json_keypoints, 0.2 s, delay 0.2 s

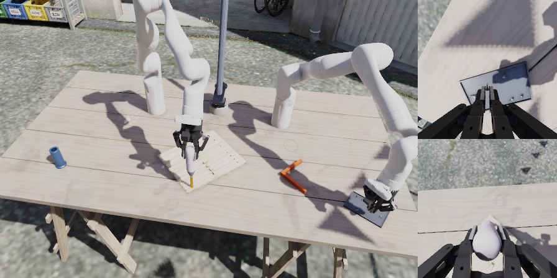R 549 -34 207, 35 -1 -94, -6 -100 -1, 35. L 567 661 56, 0 0 -100, -76 -65 0, 6. Camera 1323 159 1017, -72 -12 -68, -16 99 0
{"right": {"points": [506.2, -32.7, 319.6, 550.3, -6.8, 207.6, 547.0, -61.8, 207.1]}, "left": {"points": [566.5, 661.5, 176.2, 556.6, 652.8, 56.2, 576.5, 669.6, 56.2]}}

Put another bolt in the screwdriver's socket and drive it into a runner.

{"right": {"points": [505.4, -60.7, 320.0, 549.6, -29.0, 210.6, 547.0, -74.1, 206.0]}, "left": {"points": [564.6, 665.0, 173.1, 554.2, 661.5, 53.2, 573.0, 668.1, 53.0]}}
